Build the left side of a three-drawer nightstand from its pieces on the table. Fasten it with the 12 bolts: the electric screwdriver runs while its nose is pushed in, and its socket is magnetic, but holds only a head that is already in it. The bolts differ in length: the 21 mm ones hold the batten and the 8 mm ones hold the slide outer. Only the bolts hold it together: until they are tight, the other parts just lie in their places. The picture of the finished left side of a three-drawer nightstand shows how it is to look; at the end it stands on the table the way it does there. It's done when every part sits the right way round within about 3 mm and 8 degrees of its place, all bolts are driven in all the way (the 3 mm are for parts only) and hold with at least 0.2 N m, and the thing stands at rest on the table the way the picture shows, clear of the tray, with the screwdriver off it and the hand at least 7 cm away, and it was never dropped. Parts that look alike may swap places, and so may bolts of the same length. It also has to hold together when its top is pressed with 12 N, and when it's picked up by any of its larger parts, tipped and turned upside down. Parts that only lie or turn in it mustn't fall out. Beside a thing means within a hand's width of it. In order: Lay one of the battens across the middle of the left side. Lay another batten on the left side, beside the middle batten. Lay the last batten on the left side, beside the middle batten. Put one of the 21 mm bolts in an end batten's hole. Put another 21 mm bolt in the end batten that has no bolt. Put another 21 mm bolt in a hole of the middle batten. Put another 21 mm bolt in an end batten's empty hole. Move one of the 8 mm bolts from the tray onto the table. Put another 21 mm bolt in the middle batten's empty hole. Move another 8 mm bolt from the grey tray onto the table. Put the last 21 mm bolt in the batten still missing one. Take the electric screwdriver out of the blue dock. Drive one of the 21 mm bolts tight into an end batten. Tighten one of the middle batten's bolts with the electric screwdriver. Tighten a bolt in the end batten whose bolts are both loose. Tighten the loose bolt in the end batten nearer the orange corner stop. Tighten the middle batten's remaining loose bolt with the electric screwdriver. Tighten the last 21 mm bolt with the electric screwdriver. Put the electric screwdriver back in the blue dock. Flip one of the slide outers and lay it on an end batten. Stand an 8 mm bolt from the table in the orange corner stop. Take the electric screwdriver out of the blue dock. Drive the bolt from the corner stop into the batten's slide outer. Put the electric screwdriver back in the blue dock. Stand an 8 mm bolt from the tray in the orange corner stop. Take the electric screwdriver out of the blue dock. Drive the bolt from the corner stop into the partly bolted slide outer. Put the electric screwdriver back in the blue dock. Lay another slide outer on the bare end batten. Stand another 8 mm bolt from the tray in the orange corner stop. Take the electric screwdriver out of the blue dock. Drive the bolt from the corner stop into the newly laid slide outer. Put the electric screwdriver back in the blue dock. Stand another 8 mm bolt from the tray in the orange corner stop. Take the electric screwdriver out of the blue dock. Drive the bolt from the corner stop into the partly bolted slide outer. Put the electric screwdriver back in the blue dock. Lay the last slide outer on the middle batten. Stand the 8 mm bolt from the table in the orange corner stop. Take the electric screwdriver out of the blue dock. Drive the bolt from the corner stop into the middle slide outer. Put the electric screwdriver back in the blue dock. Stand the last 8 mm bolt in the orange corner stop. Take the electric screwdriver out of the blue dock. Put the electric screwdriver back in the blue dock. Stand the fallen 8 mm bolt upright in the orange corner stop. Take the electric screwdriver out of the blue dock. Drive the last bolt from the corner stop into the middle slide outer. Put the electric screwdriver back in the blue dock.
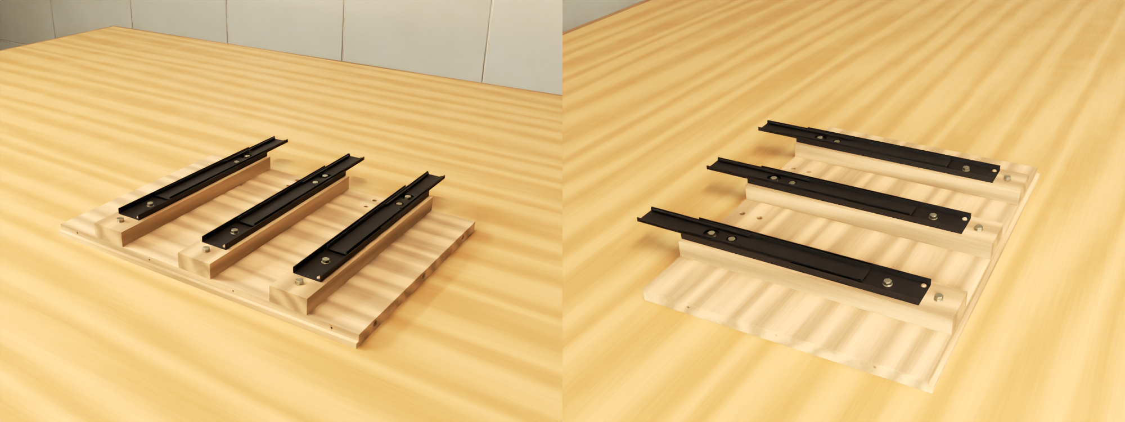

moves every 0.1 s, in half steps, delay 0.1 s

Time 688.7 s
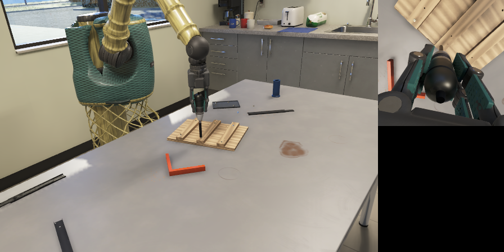C525 R503610531498600505600502506033e445471595

R502498502500484500500
R500498502
hold
hold
hold
hold
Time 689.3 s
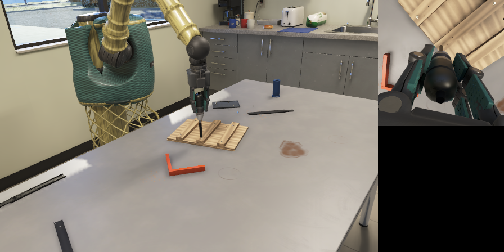C525 R503610532498600504599501515033e443471593

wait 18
R500498502500510500500
R500498502500524500500
R501498504500532500500
R501498504500534500500
R500500502500534500500
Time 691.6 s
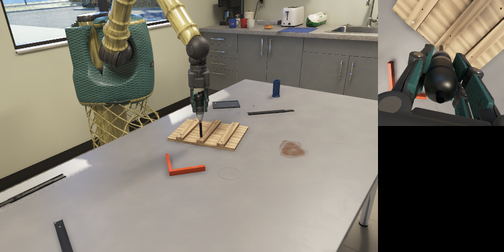C525 R504610532499600505600501493033e447471597

R498500502500534500500
R498498502500534500500
R500498502500534500500
R500498500500534500500e516502512
R500498500500532500500
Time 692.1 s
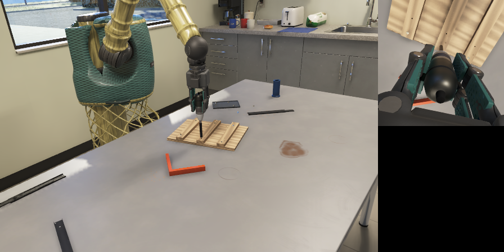C525 R504610532501600505593501464033e451471600

R498498500500532500500
R498496500500534500500
R498498502500534502500
R500498500500534502500
R502498500500534500500
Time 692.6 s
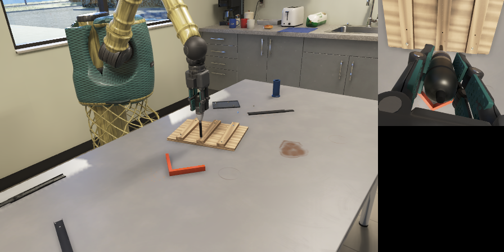C525 R503610532502600505575502434033e457472606

R502498500500534500500
R500496502500534500500
R500496502500532500500
R500496500500522500500
hold
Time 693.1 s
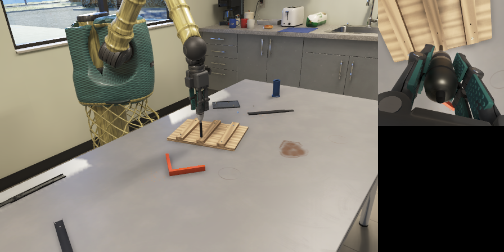C525 R504610532503600504553502416033e462473610

R500498502500502500500
hold
hold
hold
hold
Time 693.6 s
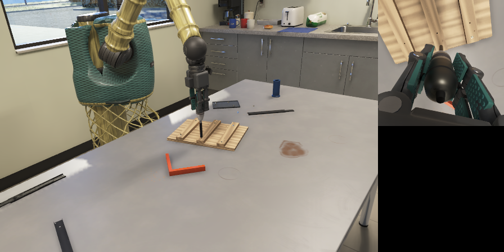C525 R504611532503600504552502414033e463473611

hold
R500496500
hold
hold
hold
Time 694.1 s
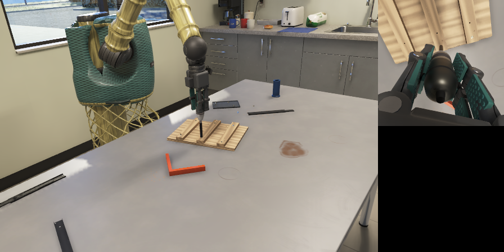C525 R504610531503600504552502414033e463473610

hold
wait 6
R500498502
R500500502
hold
hold
